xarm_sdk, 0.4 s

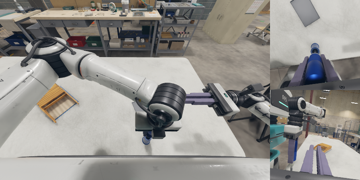R 340 -192 304, 0 100 0, 100 0 0, 10. L 239 -65 193, 0 0 -100, 0 -100 0, 37. Base. Head 0 52. Camera 145 0 610, 62 0 -79, 0 -100 0
right.set_servo_cartesian([339.7, -192.3, 304.0, -162.3, -89.8, 72.5])
right.set_gripper_position(65)
left.set_servo_cartesian([238.8, -65.4, 193.4, 179.9, -0.1, -0.3])
left.set_gripper_position(243)
base.move(0.0, 0.0, 0.0)
head.move(0.1, 52.0)

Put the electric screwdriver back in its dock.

right.set_servo_cartesian([339.6, -192.3, 304.1, -162.3, -89.8, 72.5])
right.set_gripper_position(66)
left.set_servo_cartesian([238.7, -66.2, 156.7, 179.8, -0.1, -0.3])
left.set_gripper_position(0)
base.move(-0.2, 0.0, 0.0)
head.move(0.2, 52.1)
